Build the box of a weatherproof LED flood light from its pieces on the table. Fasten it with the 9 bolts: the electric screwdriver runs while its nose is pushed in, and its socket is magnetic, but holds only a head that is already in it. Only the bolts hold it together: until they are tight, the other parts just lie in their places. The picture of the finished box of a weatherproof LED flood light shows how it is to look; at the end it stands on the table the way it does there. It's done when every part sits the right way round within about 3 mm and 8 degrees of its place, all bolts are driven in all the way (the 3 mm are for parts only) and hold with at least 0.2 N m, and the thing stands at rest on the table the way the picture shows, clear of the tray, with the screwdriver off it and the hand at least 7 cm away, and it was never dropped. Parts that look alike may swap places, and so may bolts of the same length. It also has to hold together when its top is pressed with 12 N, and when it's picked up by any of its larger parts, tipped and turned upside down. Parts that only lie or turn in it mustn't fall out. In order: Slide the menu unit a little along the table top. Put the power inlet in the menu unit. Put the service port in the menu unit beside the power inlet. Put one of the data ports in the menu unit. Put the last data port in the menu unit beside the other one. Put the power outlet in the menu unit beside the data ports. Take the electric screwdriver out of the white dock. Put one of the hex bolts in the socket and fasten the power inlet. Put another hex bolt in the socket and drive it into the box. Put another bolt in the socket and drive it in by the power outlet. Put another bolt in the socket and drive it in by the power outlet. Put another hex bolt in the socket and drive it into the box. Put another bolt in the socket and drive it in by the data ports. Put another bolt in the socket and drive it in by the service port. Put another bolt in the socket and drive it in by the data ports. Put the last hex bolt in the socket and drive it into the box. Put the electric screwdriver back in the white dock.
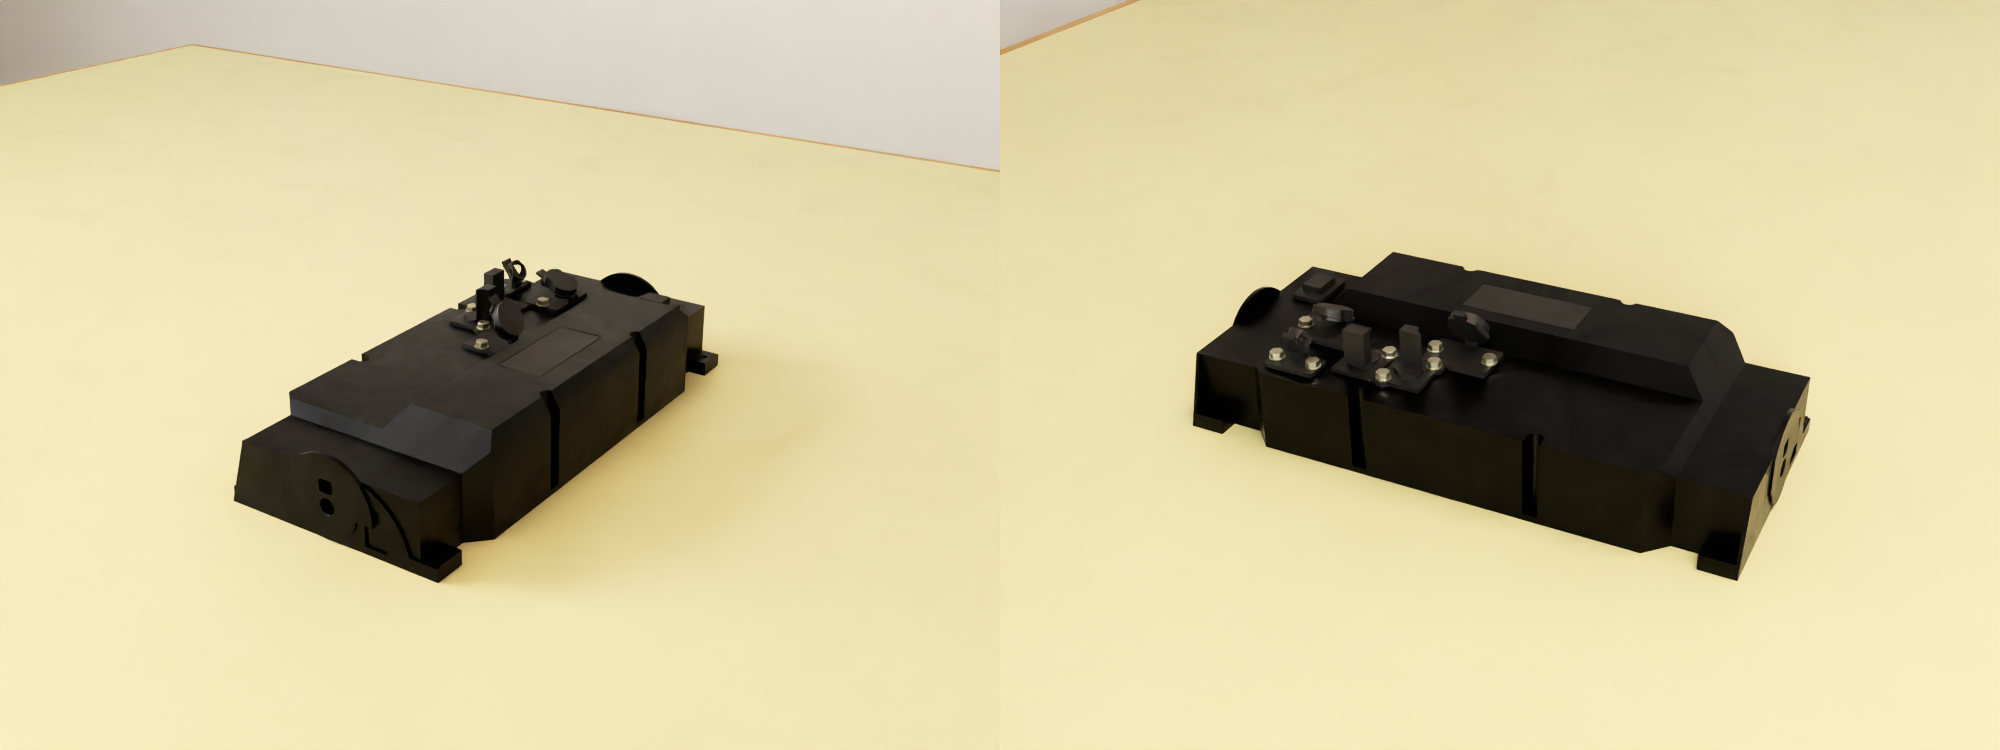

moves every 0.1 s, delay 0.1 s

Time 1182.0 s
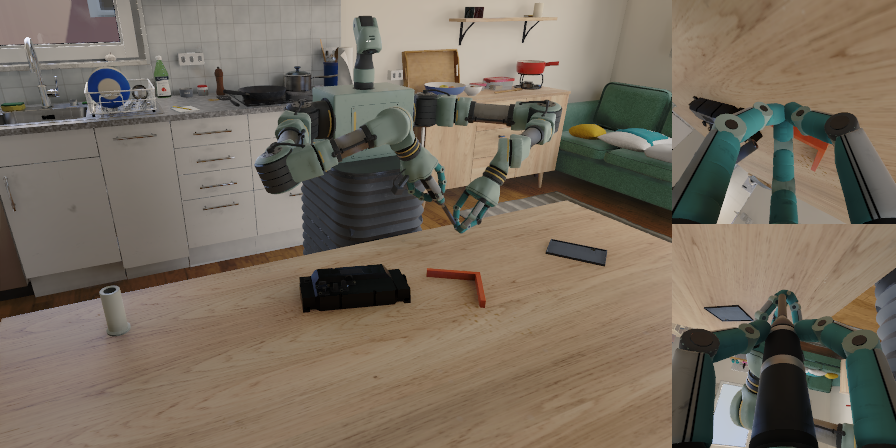C525 R563613540553581525472488595023t500479645i517509645m483508645e466588518 L584642552447581476574558533000t500507647i504497646m496497646e657581621

R504504515486479494500t502523488
R503503513489483495500t502523488
R502502510492488496500t502523487
R500501506495493498500t502523487
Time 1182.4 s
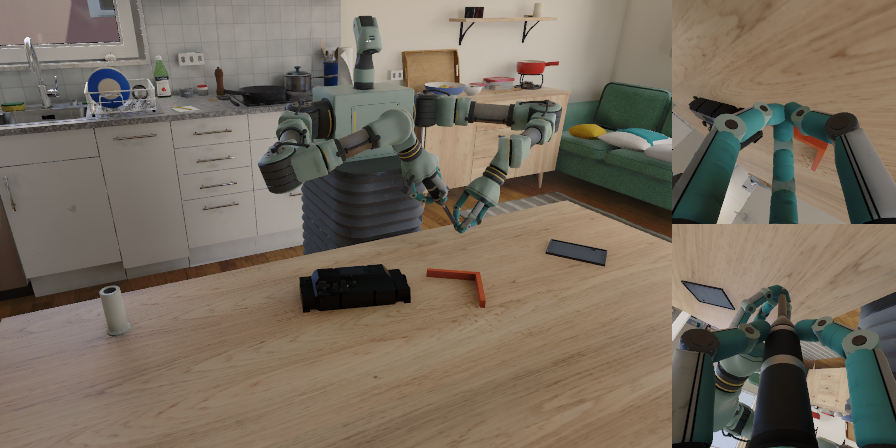C525 R564615544552581525451505587023t500479645i517509645m483508645e467588518 L584642552447581476574558533000t500507647i504497646m496497646e657581621

Rt502523487
Rt502523487
Rt502523487
Rt502523487
Rt502523488
Rt502523488
Rt502523487
Rt502523487
Rt502523487
Rt502523487
Rt502523488
Rt502523488
Rt502523487
Rt502523487
R499499499t502523487
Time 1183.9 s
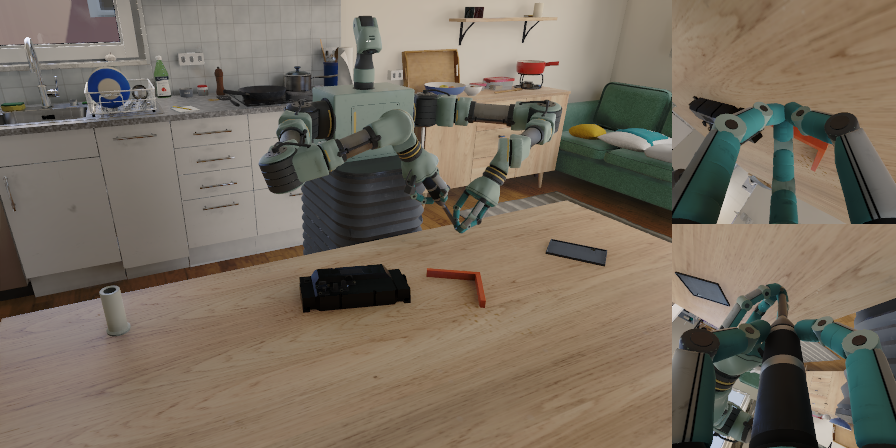C525 R564616545552582525447508585023t500479645i517509645m483508645e468588518 L584642552447581476574558533000t500507647i504497646m496497646e657581621

R498500497t502523487
R498501496t502523488
R498502496t502523488
R499502498t502523487
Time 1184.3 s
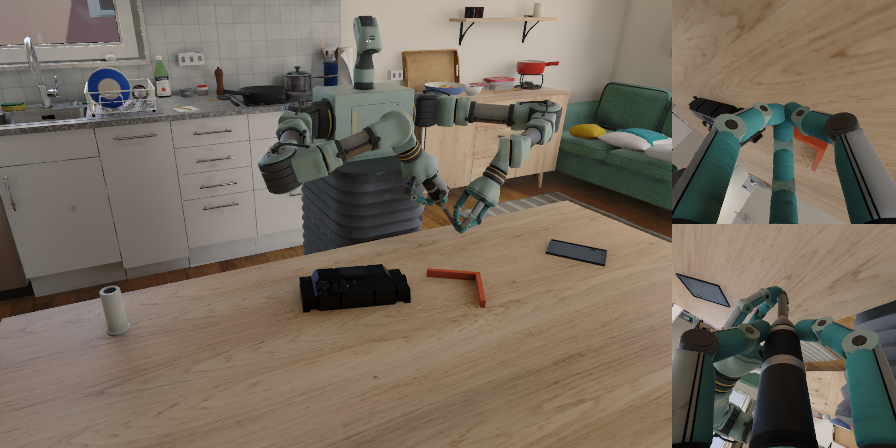C525 R564617544552582525447508585023t500479645i517509645m483508645e467588518 L584642552447581476574558533000t500507647i504497646m496497646e657581621

R500502500t502523487
Rt502523487
R500499501t502523487
Rt502523488
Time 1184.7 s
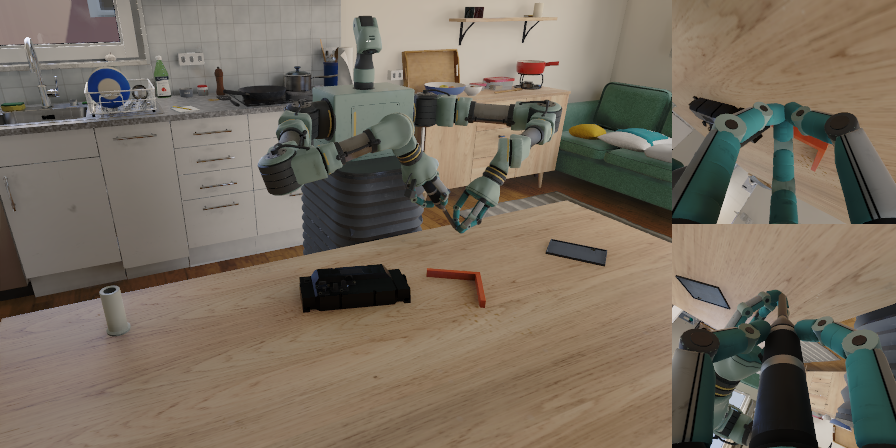C525 R564618543552582525447508585023t500479645i517509645m483508645e467589518 L584642552447581476574558533000t500507647i504497646m496497646e657581621

Rt502523488
Rt502523487
Rt502523487
Rt502523487
Rt502523487
R500500501t502523487
Rt502523488
R499501502t502523488
R499500501t502523487
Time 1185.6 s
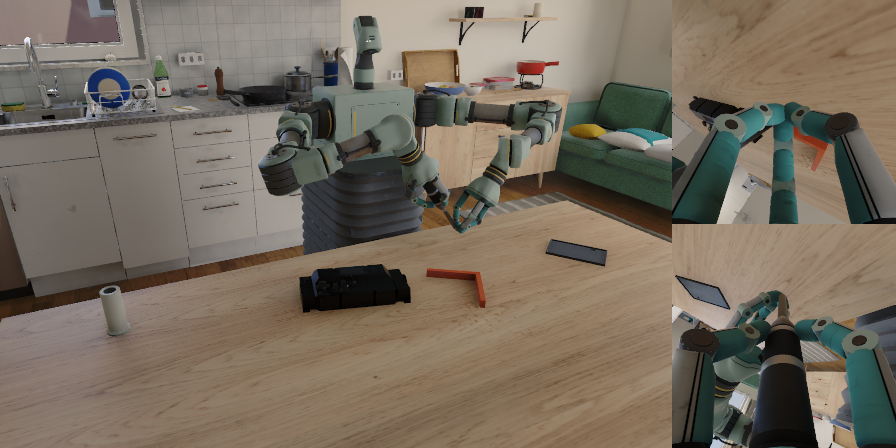C525 R565618543552582525447508585023t500479645i517509645m483508645e467589518 L584642552447581476574558533000t500507647i504497646m496497646e657581621

Rt502523487
Rt502523487
R500498501t502523487
Rt502523487
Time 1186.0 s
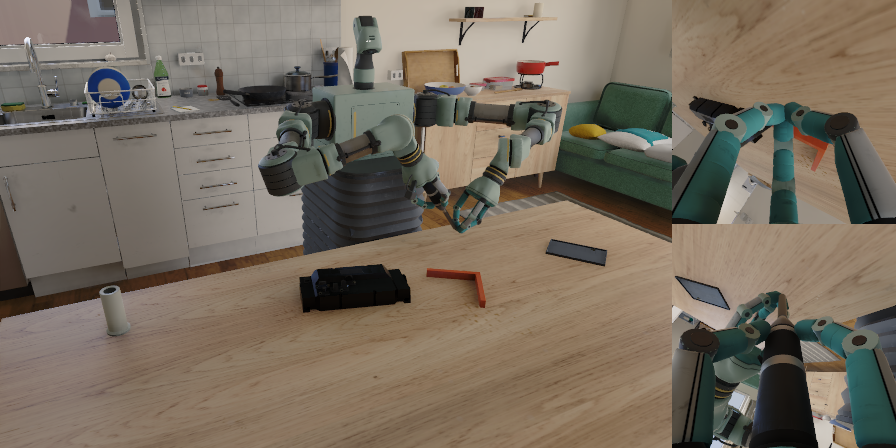C525 R565619543552582525447508585023t500479645i517509645m483508645e467590518 L584642552447581476574558533000t500507647i504497646m496497646e657581621

R500498502t502523488
R499498503t502523487
R498499503t502523487
R497499502t502523487
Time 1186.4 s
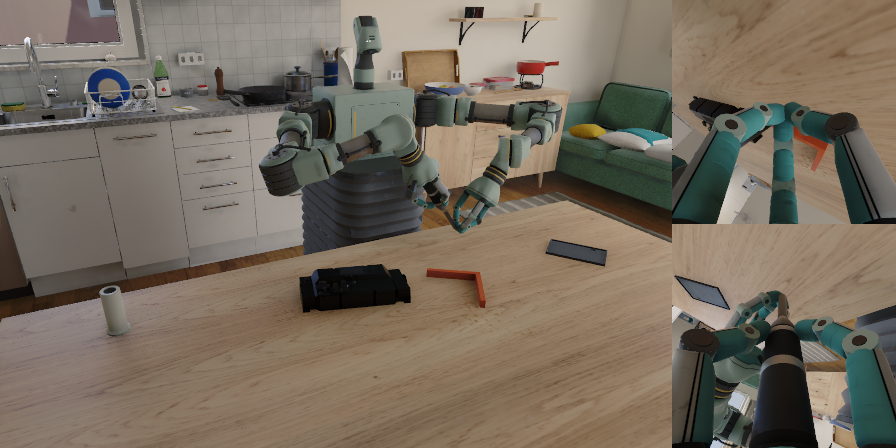C525 R565619544552582525447508585023t500479645i517509645m483508645e468590518 L584642552447581476574558533000t500507647i504497646m496497646e657581621

R497499500t502523488
R498499499t502523488
R499499498t502523488
R500498499t502523488
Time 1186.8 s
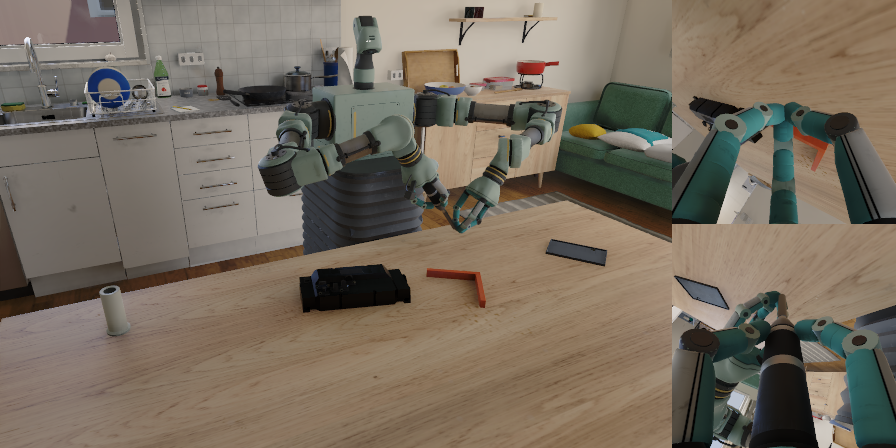C525 R564619544552582525447508585023t500479645i517509645m483508645e467590518 L584642552447581476574558533000t500507647i504497646m496497646e657581621

R501497500t502523487
Rt502523487
R500498502t502523487
Rt502523487
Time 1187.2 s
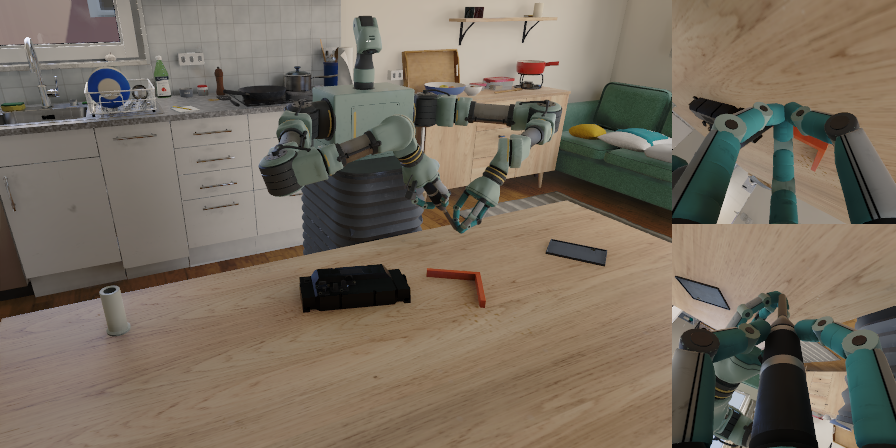C525 R565619543552582525447508585023t500479645i517509645m483508645e468590518 L584642552447581476574558533000t500507647i504497646m496497646e657581621

R499499502t502523487
Rt502523488
Rt502523488
Rt502523488
Rt502523488
Rt502523488
Rt502523488
Rt502523488
Rt502523488
Rt502523488
Rt502523488
R499499501t502523488
Rt502523488
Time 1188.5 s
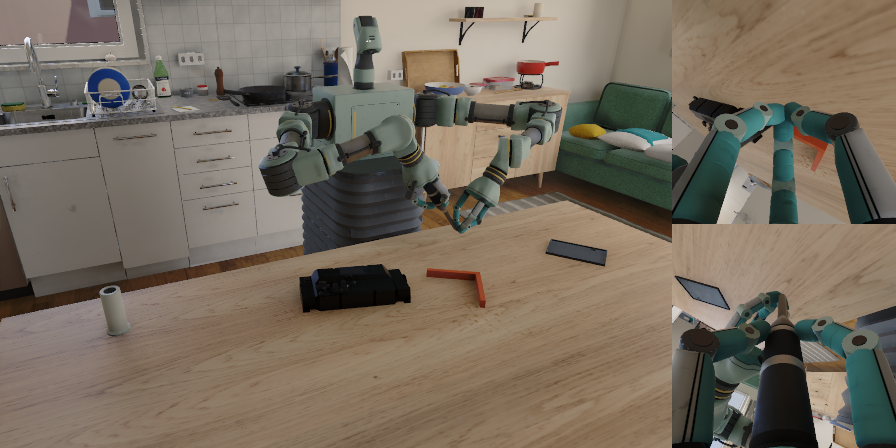C525 R565619544552582525447508585023t500479645i517509645m483508645e468590518 L584642552447581476574558533000t500507647i504497646m496497646e657581621

R499498501t502523488
R498497501t502523488
R496494500t502523488
R495491499t502523488
R494488496t502523487
R493486494t502524487
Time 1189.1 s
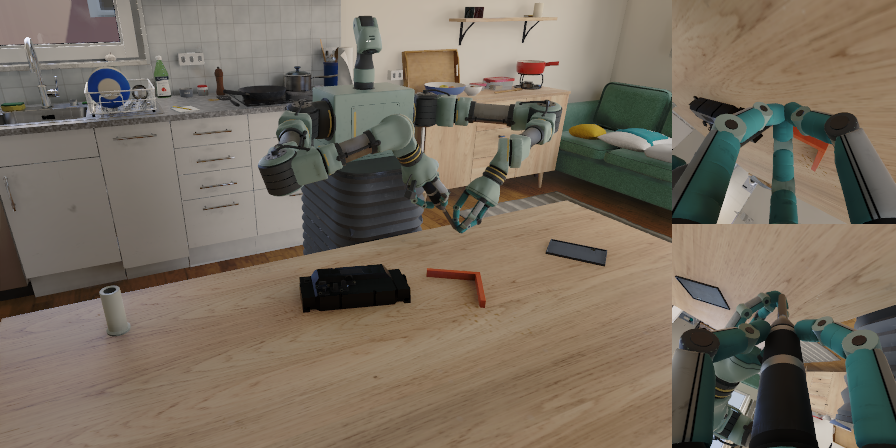C525 R564618544552582525448508585023t500479645i517509645m483508645e467589518 L584642552447581476574558533000t500507647i504497646m496497646e657581621

R493486490t502524487
R494486489t502523487
R496488490t502523488
R498490492t502523487
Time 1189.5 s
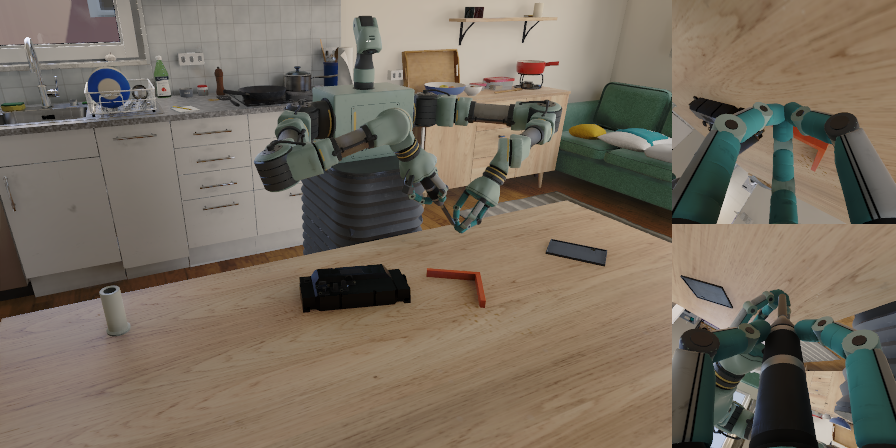C525 R562614541552582525447508585023t500479645i517509645m483508645e465587518 L584642552447581476574558533000t500507647i504497646m496497646e657581621

R498494496t502523487
Rt502524487
Rt502523487
Rt502523487
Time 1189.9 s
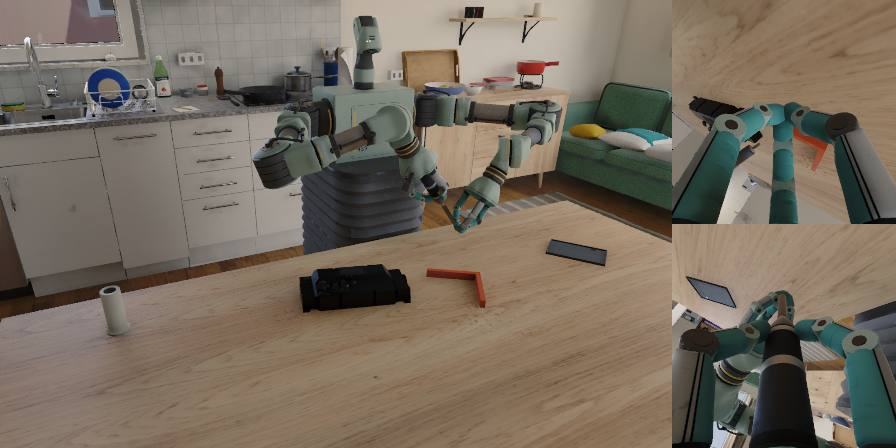C525 R562612538552582525447508585023t500479645i517509645m483508645e465585518 L584642552447581476574558533000t500507647i504497646m496497646e657581621

Rt502523487
Rt502523487
Rt502523487
Rt502523487
Rt502523487
Rt502523487
Rt502523487
Rt502523487
Rt502523487
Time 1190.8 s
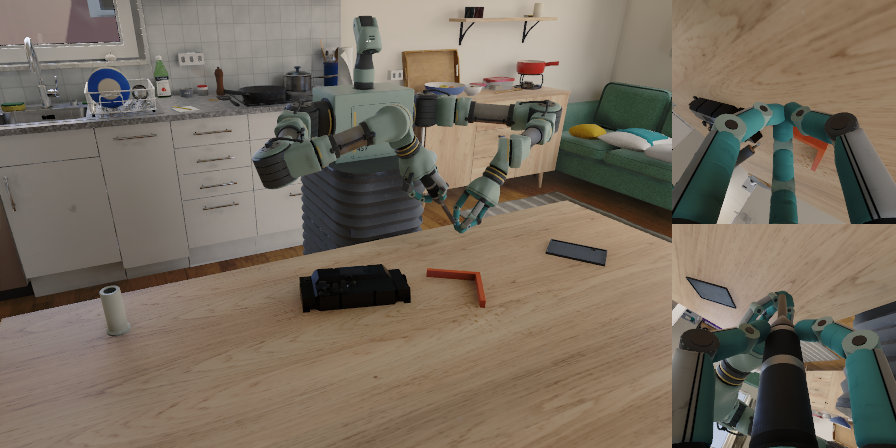C525 R562612538552582525447508585023t500479645i517509645m483508645e464585518 L584642552447581476574558533000t500507647i504497646m496497646e657581621

Rt502523487
Rt502523487
Rt502523487
Rt502523487
Rt502523487
Rt502523487
Rt502523487
Rt502523487
Rt502523487
Rt502523487
Rt502523487
Rt502523487
Rt502523487
Rt502523487
Rt502523487
Rt502523487
Rt502523487
Rt502523487
Rt502523487
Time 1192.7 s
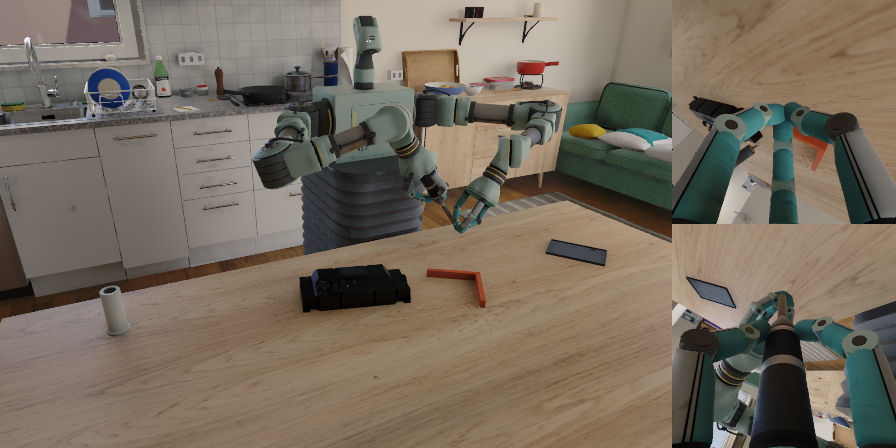C525 R562612538552582525447508585023t500479645i517509645m483508645e464585518 L584642552447581476574558533000t500507647i504497646m496497646e657581621

Rt502523487
Rt502523487
Rt502523487
Rt502523487
Rt502523487
Rt502523487
R499497501t502523487 Lt500483490
R496494499t502523487 Lt500488493i487508491m512508491
R491490495500502502500t502523487i475481481 Lt500497497i497502497m502502497
R481487487501504505500t502523487 Lt500503499i504498500m496499500
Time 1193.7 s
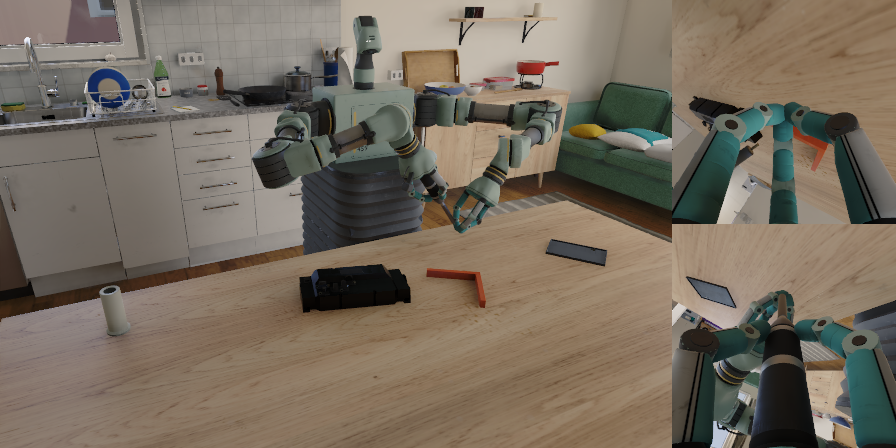C525 R561611538552582525447508585023t500479645i517509645m483508645e464585518 L584642552447581476574558533000t500507647i504497646m496497646e657581621

R472487478501507509500t502523487 Lt500503500m496499501
R462490470501509512500t502523487 Li503499501m497499501
R457495465501511515500t502523487 L496498498498502501500
R454498463501512516500t502523487 L489494492494506502500
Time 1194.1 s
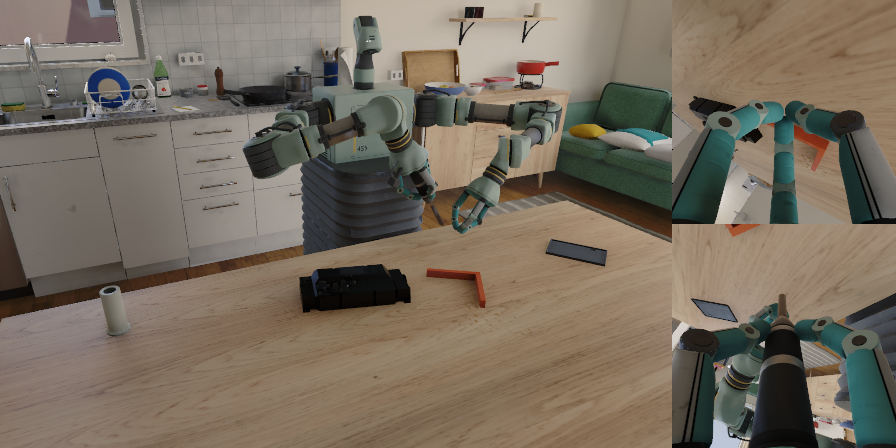C525 R552608530545587522454502589023t500479645i517509645m483508645e459580518 L584642552447581476574558533003t500510647i508495646m492495646e657581621

R453499463501512516500t502523487 L480490484490511504500t500503500i503498500m497498500
R452500464500512515500t502523487 L469485475485517506500
R452500464499513515500t502523487 L462482468480520507500t500504500i504498500m496498500
R451500464498513515500t502523487 L457482464476522508500t500504500i504498500m496498500
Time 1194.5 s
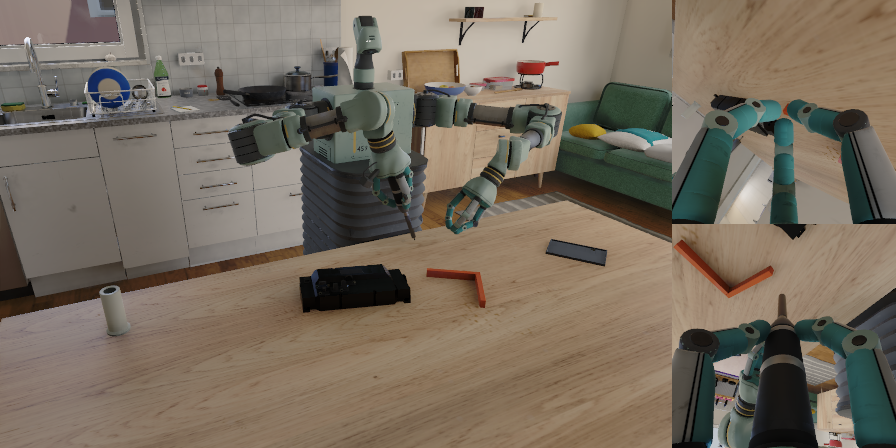C525 R535609517531593517468493594023t500479645i517509645m483508645e451573520 L577638545439575475575565514008t500513647i510494647m490494646e656583617

R452499463498513515500t502523487 L456482463474521508500t500504500i504498500m496498500
R452498463498513515500t502523487 L456482463473521508500t500505500i504497500m495497500
R453498463497514515500t502523487 L457481463472519507500t500504500i504498500
R453498463496514515500t502523488 L457480463471518507500t500505500i505497500m495497500
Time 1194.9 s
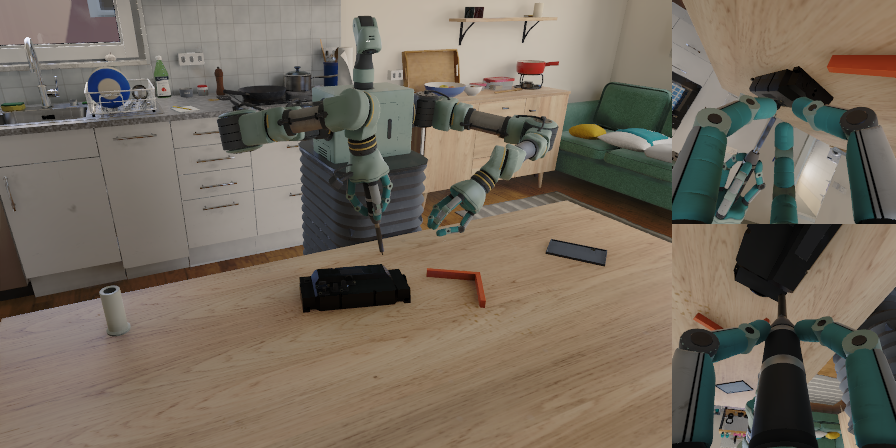C525 R518609503517598512485491598023t500479645i517509645m483508645e445567523 L561632532426561472567570475019t500518647i515491646m485492646e649591606

R454498464496513514500t502523488 L457480464471517507500t500504500
R456499466496512514500t502523488 L457480464470515507500t500506500i505497500m495497500
R461502470496511512500t502523487 L458481465469514507500t500504500
R471508478496509509500t502523487 L458481465468512507500t500506500i506497500m494497500
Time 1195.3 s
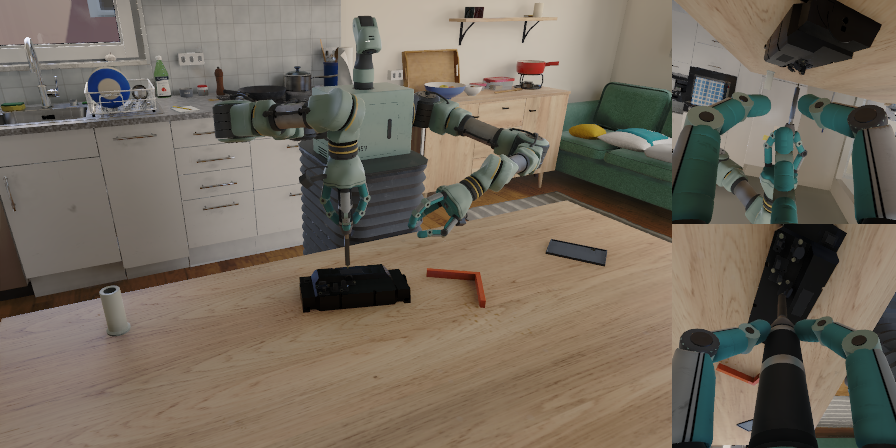C525 R502610491502600506501494600023t500479645i517509645m483508645e442562525 L546625519416544470553560440030t500524647i520489646m480489646e639600595

R481512485497506506500t502523488 L457481464467511507500
R491513493t502523488 L456481464467510507500t500506500i506497500m494497500
R497510497499501502500t502523488 L457481465467508507500
R500505501t502523488 L459481467468506506500t500506500i506496500m494496500
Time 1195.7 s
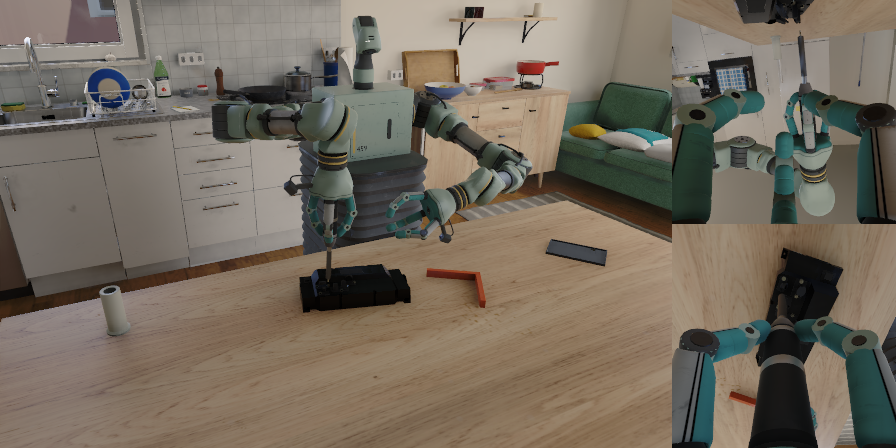C525 R495614485496600504509497600023t500479645i517509645m483508645e441562525 L531619506408525469539536415042t500530647i525486646m475486646e625611585

Rt502523488 L463482470470504506500
Rt502523488 L471485477476503505500
Rt502523488 L481490484483501503500
Rt502523488 L490493492490500502500
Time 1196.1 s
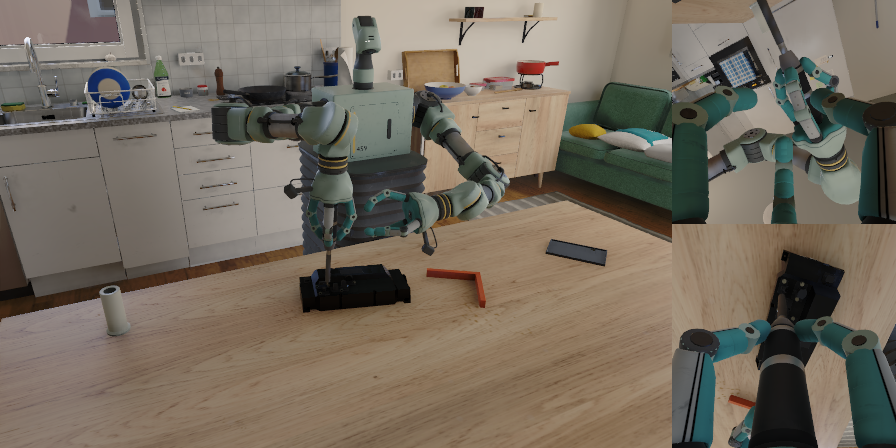C525 R495616485495600503509497600023t500479645i517509645m483508645e441563525 L519613496405508469532509406053t500534647i530483647m470483646e607618577

Rt502523488
Rt502523488
Rt502523488
Rt502523488
Rt502523488
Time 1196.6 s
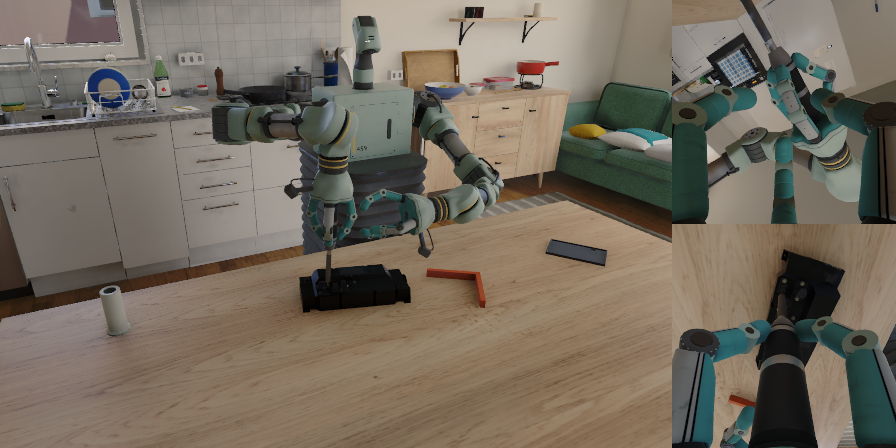C525 R495616485495600503509497600023t500479645i517509645m483508645e441563525 L517612494405505468532503405054t500535647i530482647m470482646e603619576

Rt502523488
Rt502523488m520487487
Rt502523488
Rt502523487
Rt502523487
Rt502523487
Rt502523487
Rt502523487
Rt502523488
Rt502523488
Rt502523488
Rt502523487
Rt502523487
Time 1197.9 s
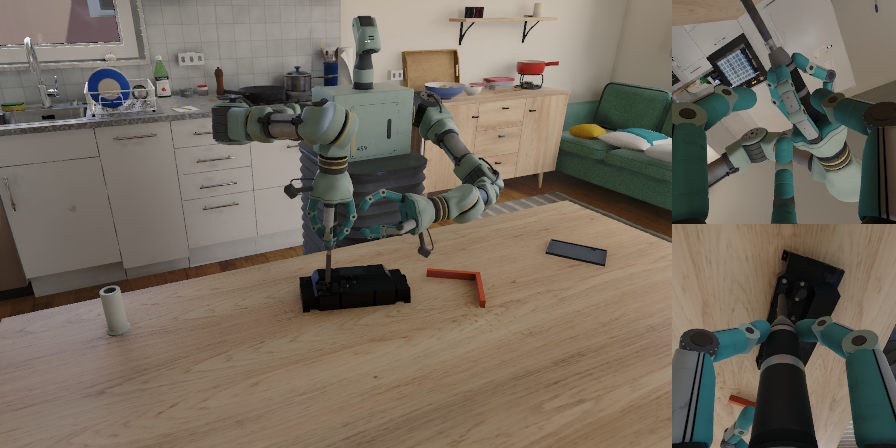C525 R495616485495600503509497600023t500479645i517509645m483508645e441563525 L517612494405505468532503405054t500535647i530482647m470482646e603619576

Rt502523487
Rt502523488
Rt502523488
Rt502523488
Rt502523487
Rt502523487
Rt502523487
Rt502523488
Rt502523488
Rt502523488
Rt502523487
Rt502523487
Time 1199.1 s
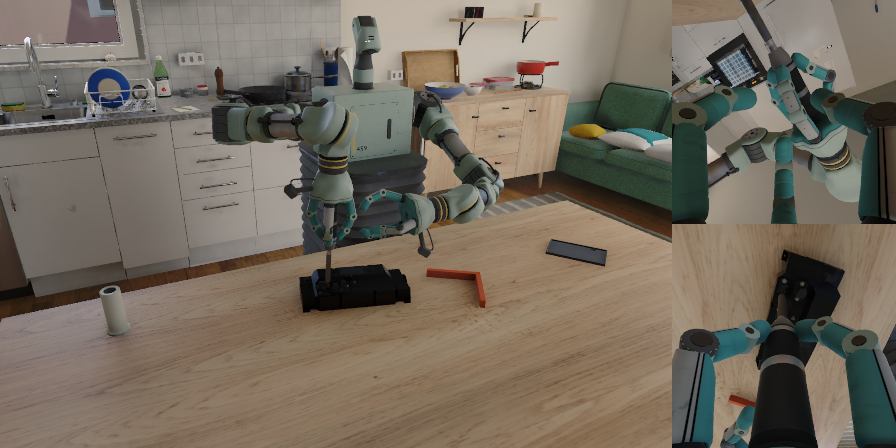C525 R495616485495600503509497600023t500479645i517509645m483508645e441563525 L517612494405505468532503405054t500535647i530482647m470482646e603619576

Rt502523487
Rt502523488i475482482
Rt502523488
Rt502523487
Rt502523487
Rt502523487
Rt502523487
Rt502523487
Rt502523487
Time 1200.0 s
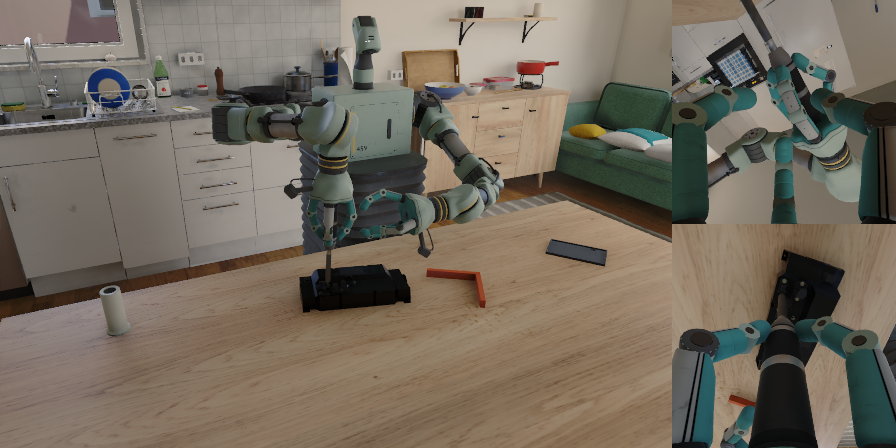C525 R495616485495600503509497600023t500479645i517509645m483508645e441563525 L517612494405505468532503405054t500535647i530482647m470482646e603619576

Rt502523488
Rt502523488
Rt502523487
Rt502523487
Rt502523487
Rt502523487
Rt502523488
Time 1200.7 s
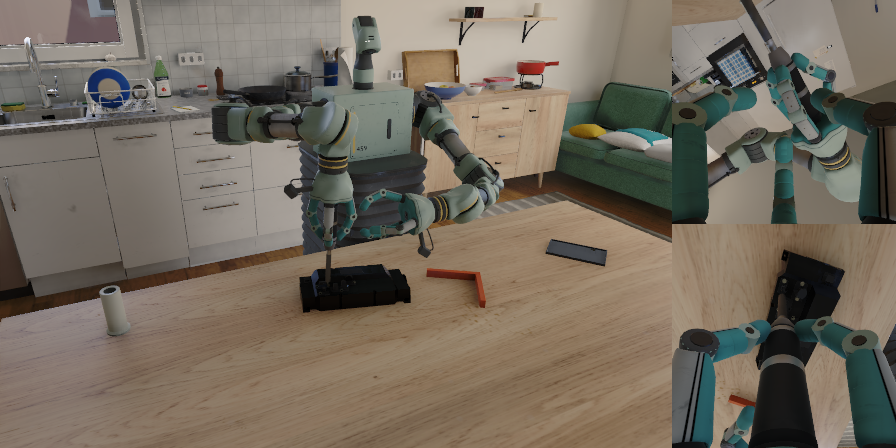C525 R495616485495600503509497600023t500479645i517509645m483508645e441563525 L517612494405505468532503405054t500535647i530482647m470482646e603619576

Rt502523488
Rt502523487
Rt502523487
Rt502523487
Rt502523488
Rt502523488
Rt502523487
Rt502523487
Rt502523487
Rt502523488
Rt502523488
Rt502523487
Rt502523487
Rt502523487
Rt502523488
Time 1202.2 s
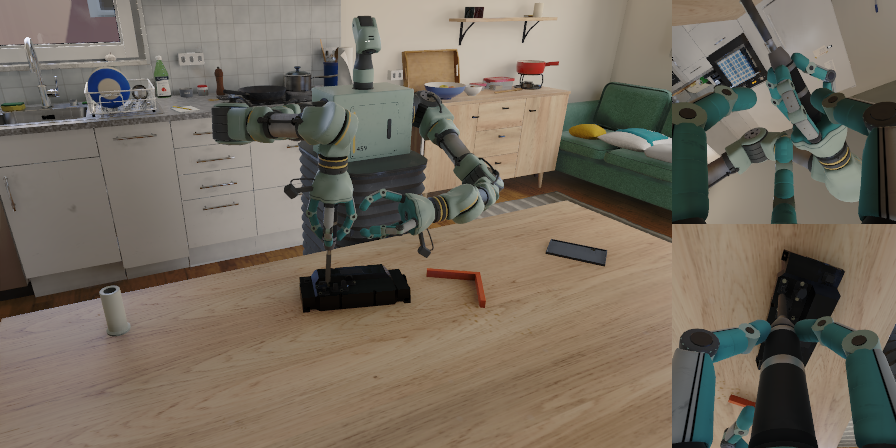C525 R495616485495600503509497600023t500479645i517509645m483508645e441563525 L517612494405505468532503405054t500535647i530482647m470482646e603619576

Rt502523488
Rt502523488
Rt502523487
Rt502523487
R502499501t502523487
R503501501t502523488
R504503501t502523488
R503504501t502523488
R502504502t502523487
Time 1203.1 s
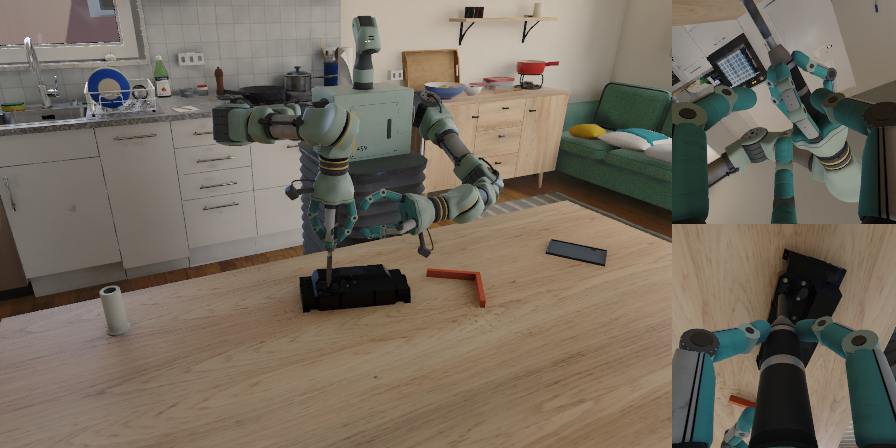C525 R496616485495600503509497600023t500479645i517509645m483508645e442563524 L517612494405505468532503405054t500535647i530482647m470482646e603619576

R501504502t502523487i476481482
R500504502t502523487
R500504501t502523488
R499503501t502523488
